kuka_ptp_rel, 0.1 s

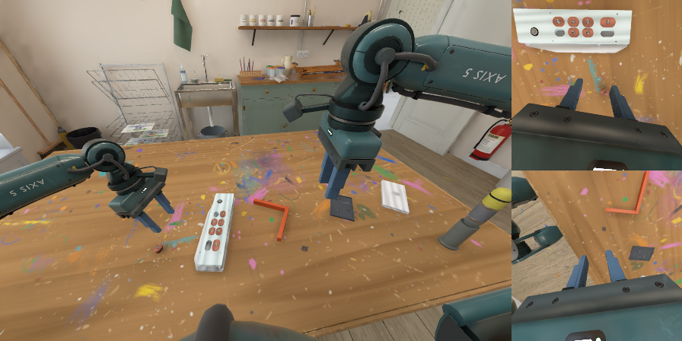R joints 120 54 -93 122 -64 98 -9, 343 -198 1043, 1 1 -100, 98 -20 1, 33. L joints 80 48 -82 98 -83 82 -65, 465 174 874, -6 -28 -96, -91 41 -6, 50. Torso joints 324. Base. Camera 115 -16 1267, 79 -14 -60, -18 -98 0

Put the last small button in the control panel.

L: PTP_REL {A1 0.76, A2 0.41, A3 -1.13, A4 1.35, A5 -2.50, A6 1.81, A7 -0.06}
